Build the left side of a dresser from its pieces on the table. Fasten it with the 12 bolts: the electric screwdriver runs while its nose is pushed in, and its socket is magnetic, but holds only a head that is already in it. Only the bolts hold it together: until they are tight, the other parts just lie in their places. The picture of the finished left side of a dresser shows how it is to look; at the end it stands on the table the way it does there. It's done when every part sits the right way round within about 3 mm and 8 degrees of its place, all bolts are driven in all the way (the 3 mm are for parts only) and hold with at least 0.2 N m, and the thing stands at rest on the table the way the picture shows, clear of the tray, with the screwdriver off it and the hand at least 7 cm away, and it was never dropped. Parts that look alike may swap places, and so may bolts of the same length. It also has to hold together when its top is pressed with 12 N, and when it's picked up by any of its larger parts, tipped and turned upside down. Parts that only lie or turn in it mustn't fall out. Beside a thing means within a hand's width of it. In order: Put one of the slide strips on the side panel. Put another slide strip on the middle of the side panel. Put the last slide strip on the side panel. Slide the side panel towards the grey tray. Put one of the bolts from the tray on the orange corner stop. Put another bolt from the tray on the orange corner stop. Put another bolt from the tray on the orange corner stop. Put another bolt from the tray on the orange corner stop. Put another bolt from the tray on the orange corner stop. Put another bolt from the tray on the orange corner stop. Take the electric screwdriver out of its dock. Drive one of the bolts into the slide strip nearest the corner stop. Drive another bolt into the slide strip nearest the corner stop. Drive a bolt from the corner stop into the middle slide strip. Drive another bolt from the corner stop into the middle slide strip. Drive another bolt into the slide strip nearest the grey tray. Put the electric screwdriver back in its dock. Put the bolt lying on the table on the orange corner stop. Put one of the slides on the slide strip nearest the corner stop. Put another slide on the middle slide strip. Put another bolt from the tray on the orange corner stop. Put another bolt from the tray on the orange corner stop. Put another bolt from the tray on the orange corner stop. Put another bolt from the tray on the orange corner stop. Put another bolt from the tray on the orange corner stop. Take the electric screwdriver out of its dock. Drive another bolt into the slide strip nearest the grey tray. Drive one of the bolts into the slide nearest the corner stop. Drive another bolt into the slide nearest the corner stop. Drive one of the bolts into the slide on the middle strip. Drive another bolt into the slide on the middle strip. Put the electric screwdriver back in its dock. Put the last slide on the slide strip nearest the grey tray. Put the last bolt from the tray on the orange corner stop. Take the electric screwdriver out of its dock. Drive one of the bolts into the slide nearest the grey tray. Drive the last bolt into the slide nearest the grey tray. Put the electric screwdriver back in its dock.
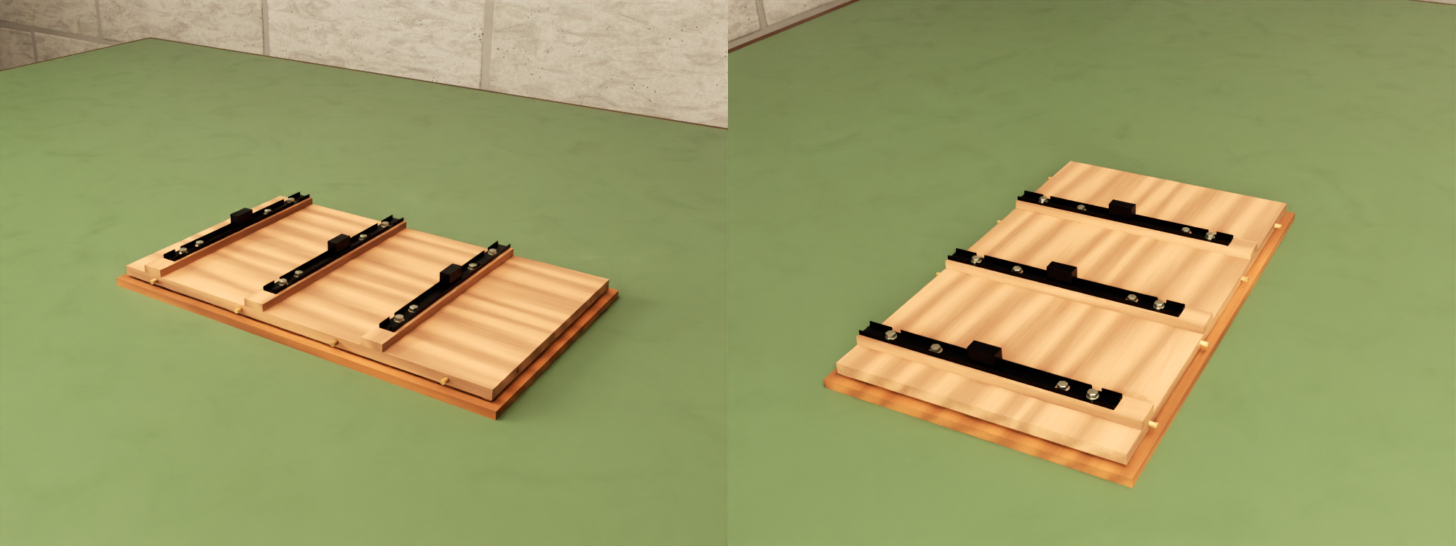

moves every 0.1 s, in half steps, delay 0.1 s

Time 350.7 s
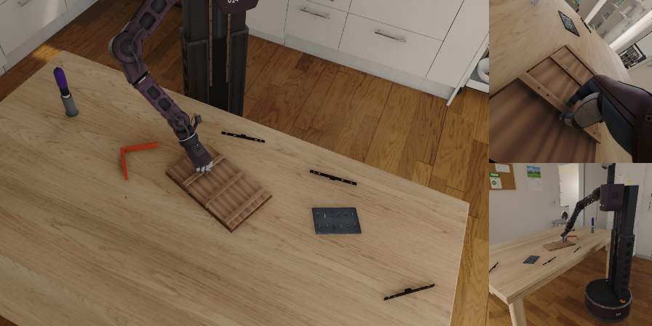C552 R484797472500600499574499432005t513526605i513550606m505537555r492535549l482534544e427704509

hold
hold
Ri501492498m500500501
hold
Rt500507498
Ri501493498r500500501l500500501
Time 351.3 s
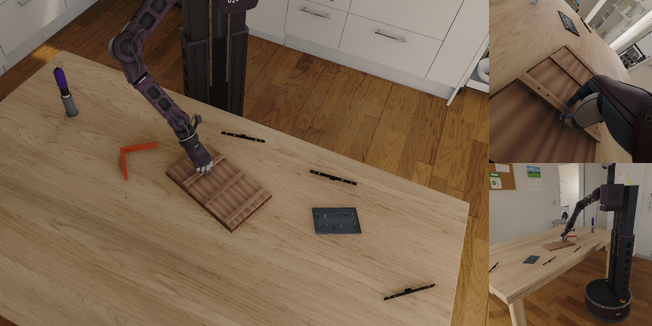C552 R484797472500600499574499432005t513526605i513550606m505537555r492535549l482534544e427704509

Rt500506499m500500501
Rt501505499i501494498
Rm500500502r500500501l500499501
Rt501505499i501495499
Rr500499501l500499501
Rt500506498i501494498
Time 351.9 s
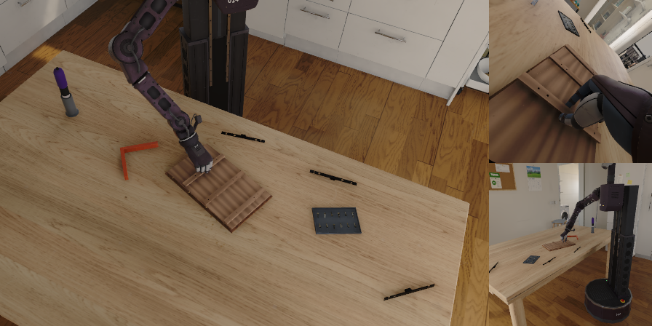C552 R484797472500600499574499432006t513525605i513550606m506537557r492535551l482534546e427704509

Rt500505499i501494498
Rt500504499i501495498m500500501
Rt500506498i501494498r500500501l501500501
Rt500509498i501492498m500499500r500501500l501501500
Rm500500498r500501499l500501499
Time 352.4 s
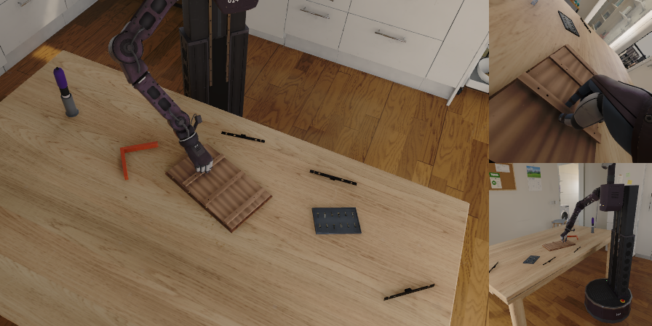C552 R484797472500600499574499432006t513525605i513550606m506537558r492534551l482533546e427704509

hold
Rm500500498r500500498l500500498
Rt501506498i501493497l500500499
Rt501505499i501494498
Rt501504499i501495499m500500501r500500501l500500501
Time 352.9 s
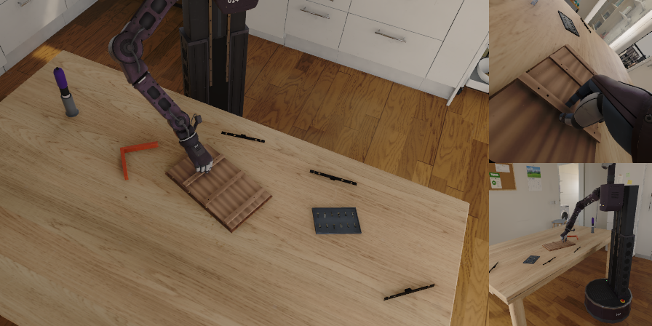C552 R484797472500600499574499432005t513526605i513550606m506537556r492535550l482534545e427704509

Rt501507498i501494498m500500502
Rt500509498i501492498m500500501
Rt500508498
Rm500500499r500500499l500500499
Rm500500498
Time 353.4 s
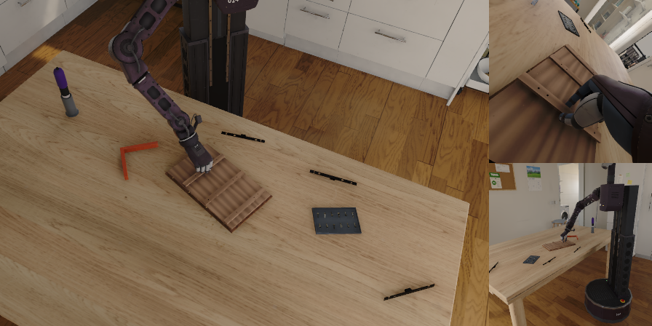C552 R484797472500600499574499432005t513526605i513551606m506537557r492535551l482534546e427704509

Rt501506498m500500499
Ri501493498
Rt501505499i501494498m500500501r500500501l501500501
Rt500506499
Rt500508498i501492498
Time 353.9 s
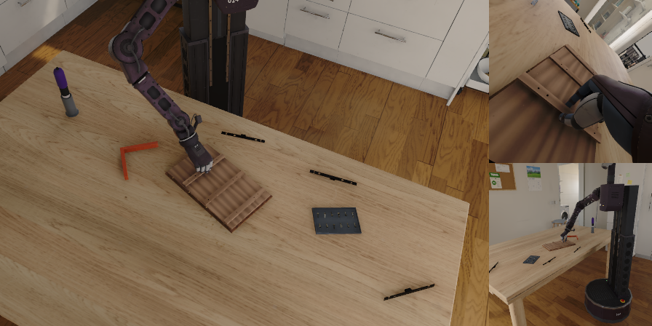C552 R484797472500600499574499432006t513525605i513550606m506537556r492535550l482534545e427704509

Rt500509498m500500499r500500499
Rl500500499
R502500500t501507498
R502502500t501505499i501494498
R502502500t501504499m500500501r500500501l500500501
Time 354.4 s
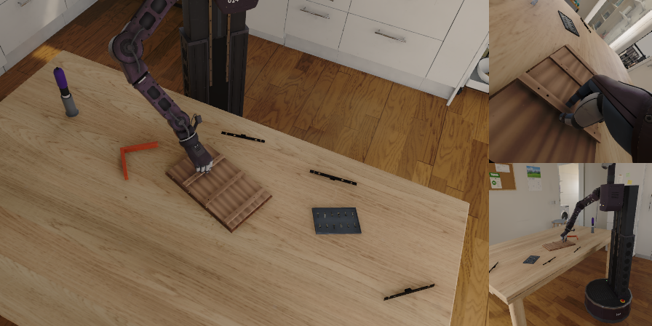C552 R484797472500600499574499432005t513526605i513550606m506537556r492535550l482534545e427704509

R502502500t500504499i500496498m500500502
Rt500504499r500500502l500500502
Rt500506499i501495499m500500502
Rt500509497i501493498
Ri501492498m500500499r500500499l500500499
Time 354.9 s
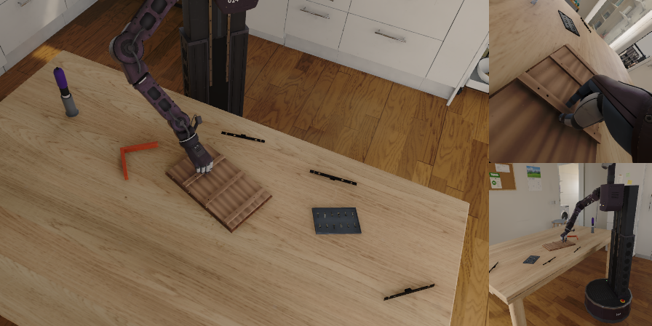C552 R484797472500600499574499432006t513525605i513550606m506537558r492535552l482534547e427705509

Rt500507498i501493498m500500498r500500498
Rt500508498i501492498l500500498
Rt501506499i501494498l500500499
Rt500502499i500498499m500500501r500500501l500500501
Rt500499500i500501500
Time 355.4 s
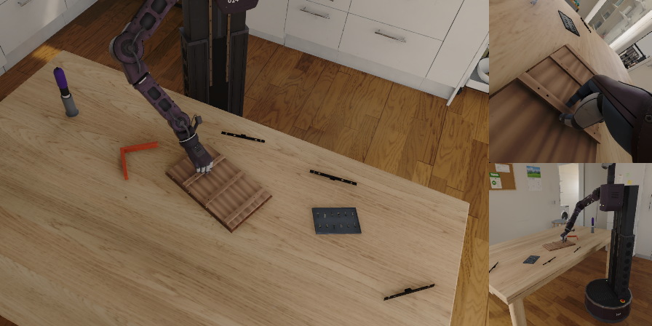C552 R485797472500600499574499432006t513525605i513550606m506537556r492535550l482534545e427705509

Rt500497500i500504500
Rt500495500i499505500
Rt500493500i499510499m500500502r500500502l500500501
Rt500496500i500507500
Rt500499500i500504500m499500504r500499503l500499503
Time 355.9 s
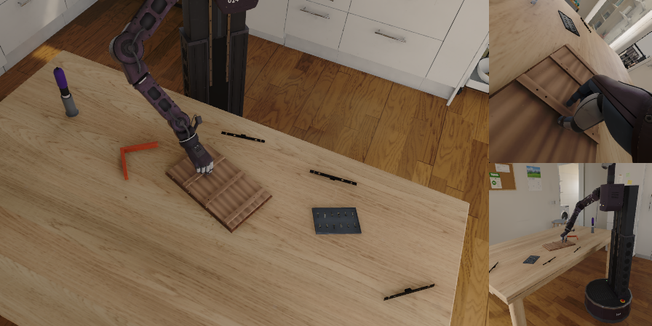C552 R485797472500600499574499432016t513519605i512557605m506537559r492535552l482534547e427705509

Rt500502500r500499503
Ri500499500
R500496502m500500501
R500482502
R500468502
R502462500
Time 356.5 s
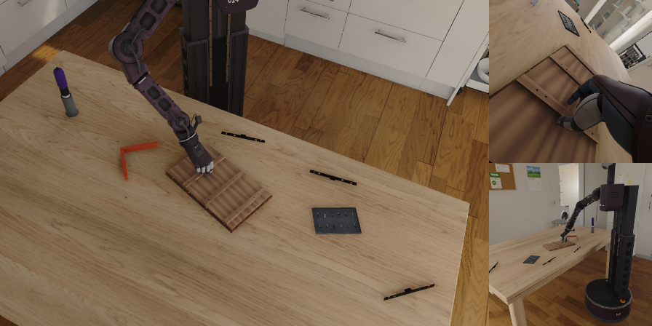C552 R484796472500600499574499432015t513520605i513559606m505537562r492534555l482533550e427704509

R502466500
R502478500
hold
hold
hold
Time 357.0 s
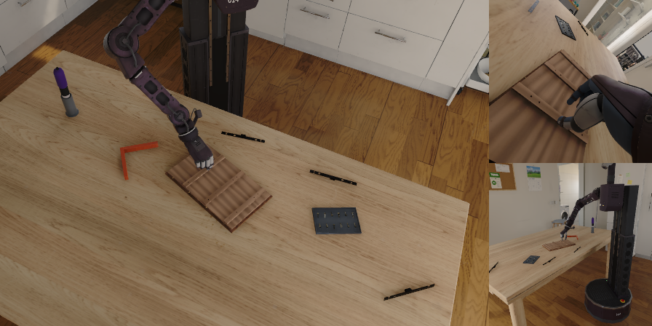C552 R484790472500600499574499432015t513520605i513559606m505537562r492534555l482533550e424699508

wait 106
R502492502
R502478502
R500460502
R500440502
R500424500
R500414500
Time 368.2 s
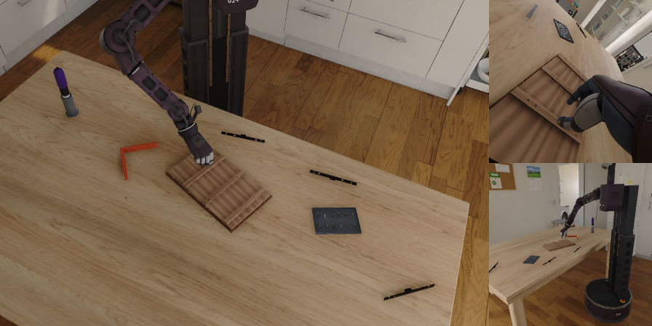C552 R484783472500600499574499432015t513520605i513559606m505537562r492534555l482533550e422694508

R500416500
R502420502
R502432502
R502440502
R500450502
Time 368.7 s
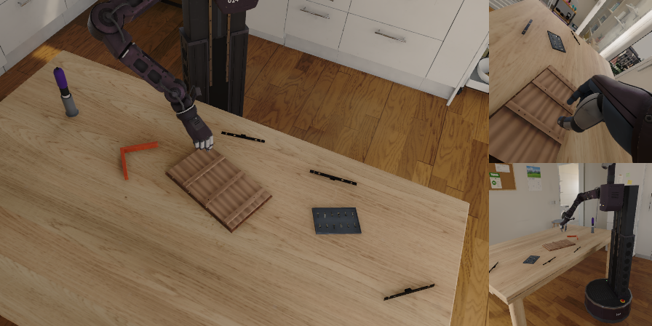C552 R484764472500600499574499432015t513520605i513559606m505537562r492534555l482533550e416682509

R502460502
R502472502
hold
R502496500
hold
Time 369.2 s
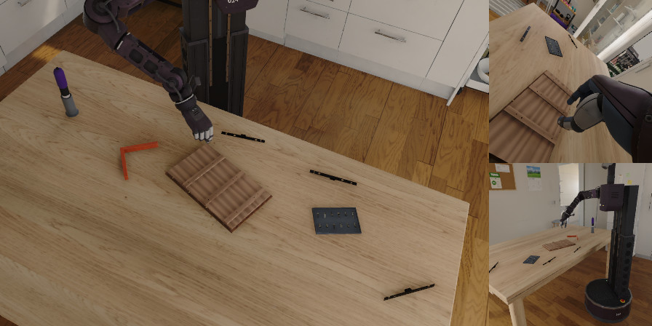C552 R484755472500600499574499432015t513520605i513559606m505537562r492534555l482533550e414678511

hold
hold
hold
R502504502
R502516502
R502532502e500528498
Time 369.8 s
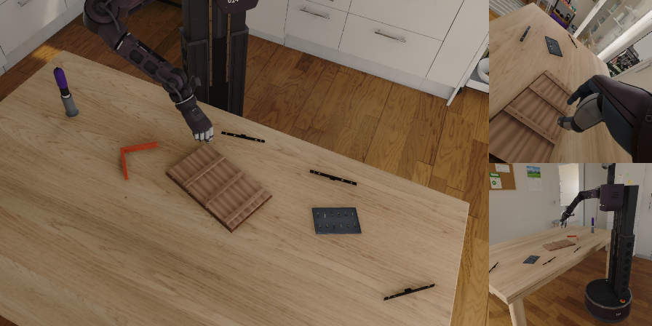C552 R484756472500600499574499432015t513520605i513559606m505537562r492534555l482533550e414678511

R502546502e498548500
R502558502e496564502
R502564500e498568502
R502572500e498574500
R502574502e498574500
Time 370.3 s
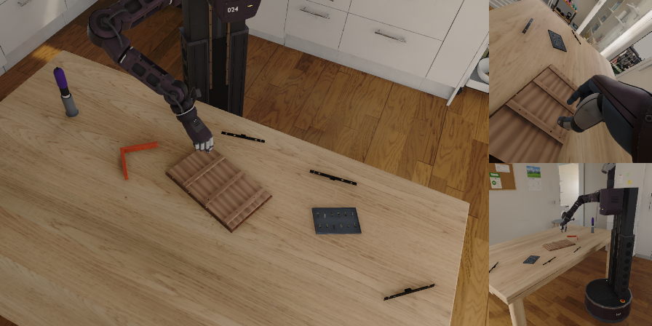C552 R484769472500600500574499432015t513520605i513559606m505537562r492534555l482533550e414689511

R500570502e496572498
R500562502e496564498
R502550502e494554496
R502536500e494542496
R502522500
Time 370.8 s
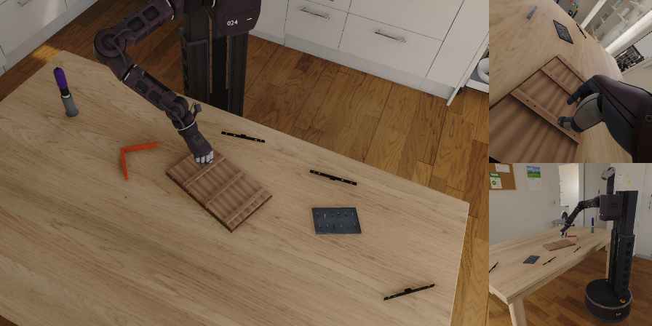C552 R484785472500600499574499432015t513520605i513559606m505537562r492534555l482533550e414705512

hold
hold
hold
hold
hold
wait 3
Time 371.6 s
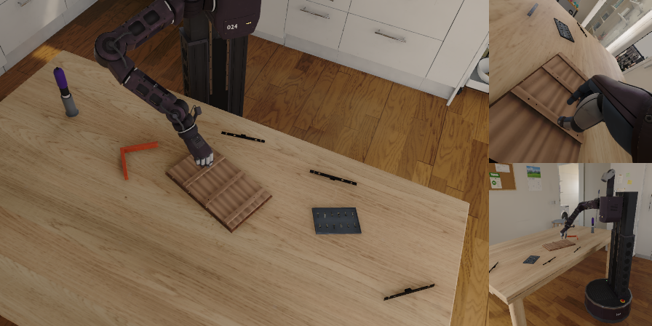C552 R484786472500600499574499432015t513520605i513559606m505537562r492534555l482533550e414708511

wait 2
R500500502t500498500i500501500
R495500508494494496500t500486500i500513500
R487502517489486489500t500478500i500522500
R476502526481474485500
R465502533475462480500i500511499
R463502537473452482500
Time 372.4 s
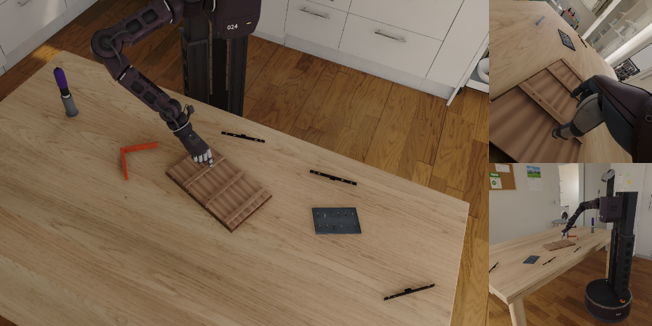C552 R481787475508599491581488442045t513500605i513579606m505537562r492534555l482533550e411708515

R463502539473444484500
R467502536477440488500
R468502532481438493500
R472502530486436499500
R472502528490436505500
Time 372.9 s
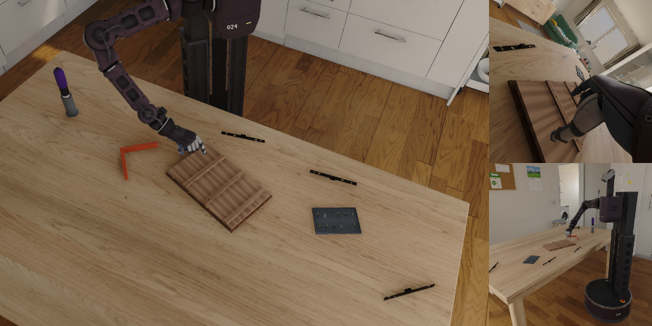C552 R473787483526594480595471490048t513498605i513581605m505537562r492534555l482533550e405705522

R476502524495436512500
R478502520499438516500
R485500519500438522500
R485500517502438528500
R489498515504442530500
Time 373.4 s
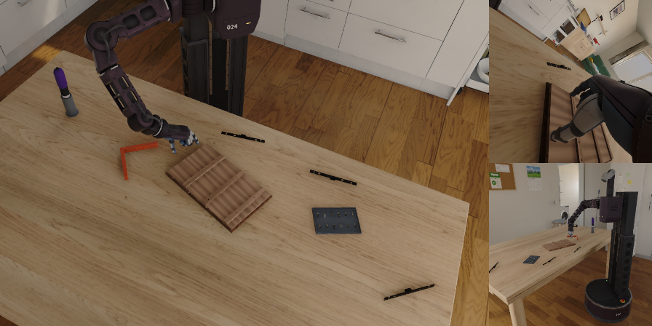C552 R467787489523597490590482541048t513498605i512581605m505537562r492534555l482533550e407703519

R489500515506446533500e531498466
R491512513504454530500
R495532510502466526500
R500548506501480516500
R502554504
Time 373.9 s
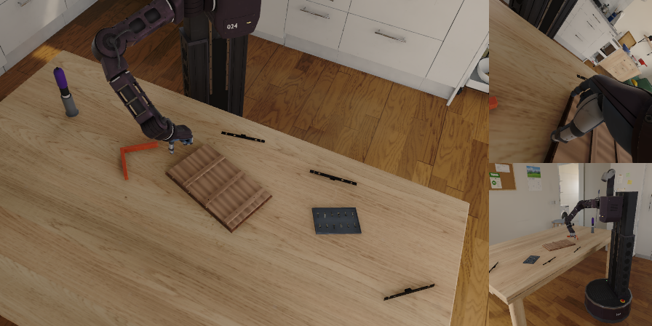C552 R463792492502600499570500571048t513498605i512581605m505537562r492534555l482533550e414704511

R502550502
R502540502500500500500
R502524500
hold
hold
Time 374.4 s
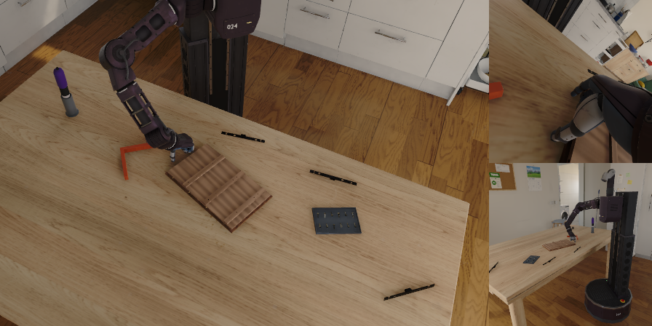C552 R463801493501600499569500573048t513498605i512581605m505537562r492534555l482533550e420709507

R500498502
hold
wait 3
R504498498
R515498491
R525498482
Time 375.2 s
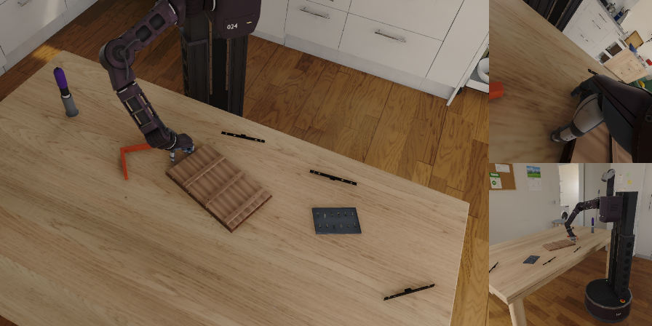C552 R463801492501600499569500573048t513498605i512581605m505537562r492534555l482533550e420709506

R532498474
R532498470
R534498471
R539500465500500500500t497500500
R539500463
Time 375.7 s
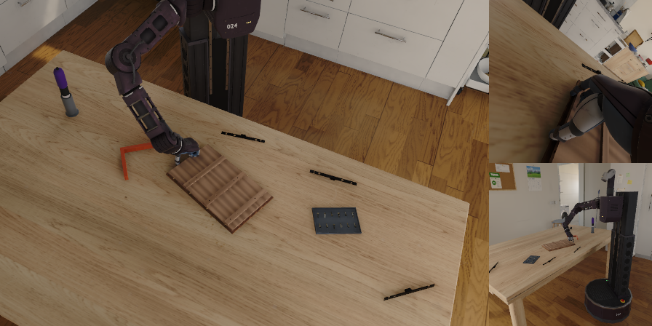C552 R469801487500600499569500573048t518498605i515581605m505537562r492534555l482533550e426710503

R539502463t495500500
R539502463t496500500
R539502465t495500500
R541504463
R541504463i498500500
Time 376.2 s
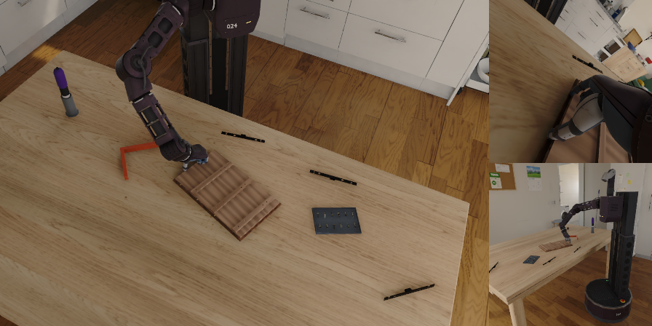C552 R476800480500600500568500573049t517498605i515581606m505537562r492534555l482533550e434713498

R541502465i497500500
R539502467
R534500471
R528502478t495504500i498496500
Rt496509501i499491501m500500498r500500498l501500499
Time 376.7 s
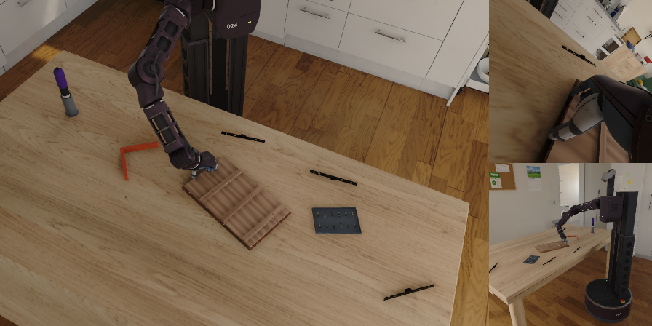C552 R484800472500600500569500573049t517498605i514581606m505537562r492534555l482533550e443715495

Rt496512501i499488501m500500497l501501498
Rt497509500i499492500r500500497
Rt496504500i498496500m500500497l501500498
Rt496502500i498499500m500500497r500500498l500500498
Rt496499500i498501500r500500498
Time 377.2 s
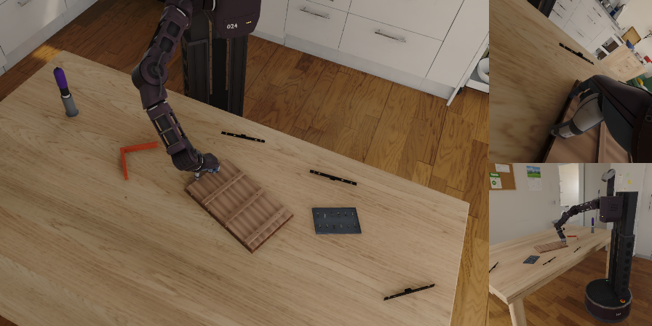C552 R485800471500600500569500573041t517503605i515575606m505537558r492534553l483533547e445716495

R504500496t496498500i498502500r500501498
R502490498i498503499m500500501r500501500
R502478500m500500502l500500501
R500468502t496498499r500500502l500500502
R498466506i499502500m500500502
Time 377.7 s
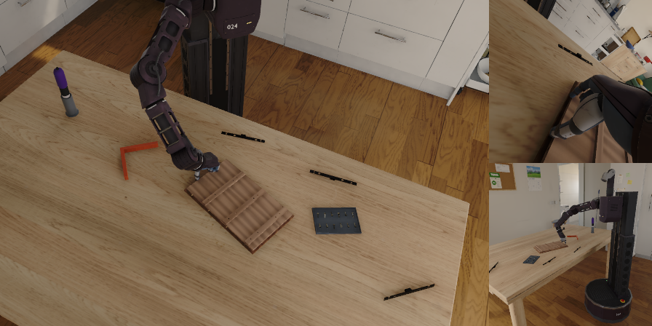C552 R485798471500600500569500573043t515501605i513577606m505537558r492535551l482533546e444714495

R496472506t498497499i500503500m500500504r500499504l500499503e484474499
R496480506
R498488504
hold
hold
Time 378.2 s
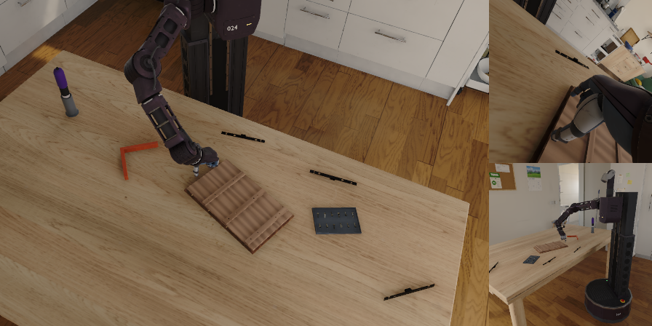C552 R485792471501600499569500573048t512499604i513581606m505537562r492533555l482532550e440709494

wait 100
R502490500
R502478500
R500470502
R500470504
R500478504
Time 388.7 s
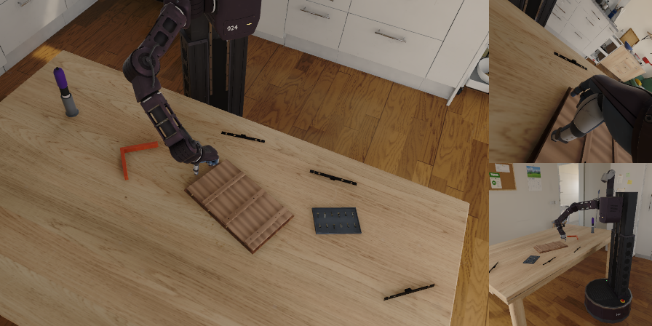C552 R485789471500600499569500573048t512499604i513581606m505537562r492534556l482532550e439707495

hold
hold
hold
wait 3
B501501500
B504505500
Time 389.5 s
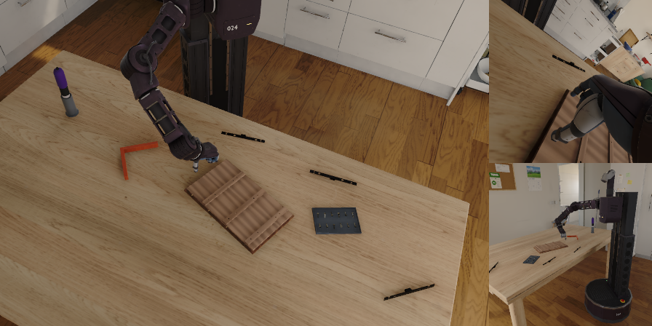C552 R485787471500600499569500573048t512498604i513581606m505537562r492534556l482532550e438706495

B509510500
B515515500
B520519500
B524524500
B528528500
